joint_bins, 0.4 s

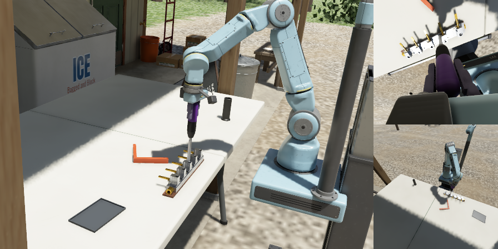R joints -4 18 32 113 -29 61 37, 432 209 221, 1 -1 -100, -19 -98 0, 32. Torso joints 456. Base. Camera -20 1524 720, 31 -88 -36, -93 -36 9

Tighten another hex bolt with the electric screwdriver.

121 123 131 126 129 136 132 0 128 128 128 128
